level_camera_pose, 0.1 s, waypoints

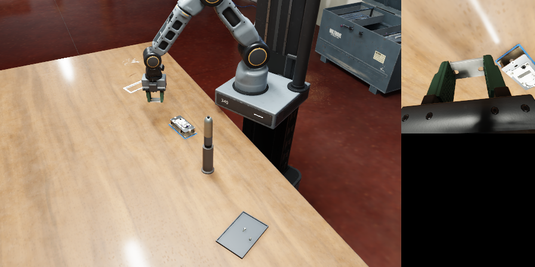R -195 836 1330, -1 100 1, 100 1 -2, 43. Base. Camera 934, 0 61 79, 100 0 0
R451709583499600501600501498043 B500500500

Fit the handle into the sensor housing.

R467709570499600501591501541040
